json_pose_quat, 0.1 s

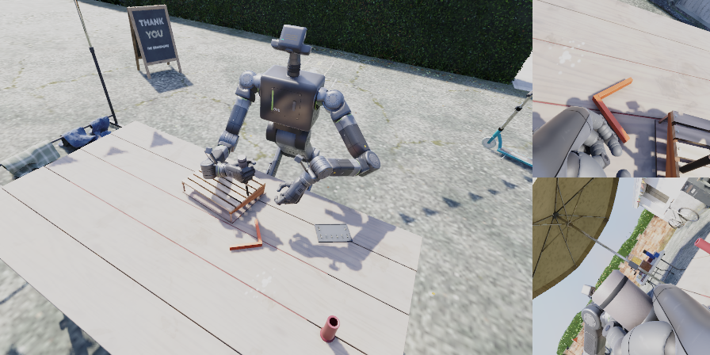R 471 46 251, -70 68 21, 71 70 10, 0, tips 36 65 102, 19 35 72, 5 34 72, -9 29 69, -21 28 67. L 497 149 146, -15 -77 -62, -92 -12 38, 7, tips 17 -31 106, 18 -63 108, 7 -44 74, -10 -41 66, -21 -39 59. Base. Camera 1292 431 948, -70 -29 -65, -42 90 5
{"right": {"position": [0.471, 0.046, 0.251], "rotation": [0.704, -0.208, -0.593, -0.330], "gripper": 0.000, "thumb": [0.036, 0.065, 0.102], "index": [0.019, 0.035, 0.072], "middle": [0.005, 0.034, 0.072], "ring": [-0.009, 0.029, 0.069], "little": [-0.021, 0.028, 0.067]}, "left": {"position": [0.497, 0.149, 0.146], "rotation": [0.396, 0.726, -0.530, 0.185], "gripper": 0.007, "thumb": [0.017, -0.031, 0.106], "index": [0.018, -0.063, 0.108], "middle": [0.007, -0.044, 0.074], "ring": [-0.010, -0.041, 0.066], "little": [-0.021, -0.039, 0.059]}, "base": [0.000, 0.000, 0.000]}

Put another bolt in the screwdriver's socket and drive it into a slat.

{"right": {"position": [0.499, 0.039, 0.255], "rotation": [0.758, -0.219, -0.521, -0.325], "thumb": [0.034, 0.074, 0.097], "index": [0.022, 0.045, 0.054], "middle": [0.005, 0.042, 0.053], "ring": [-0.011, 0.043, 0.051], "little": [-0.021, 0.039, 0.047]}, "left": {"position": [0.491, 0.203, 0.142], "rotation": [0.353, 0.780, -0.490, 0.162], "thumb": [0.017, -0.031, 0.107], "ring": [-0.010, -0.041, 0.065]}}
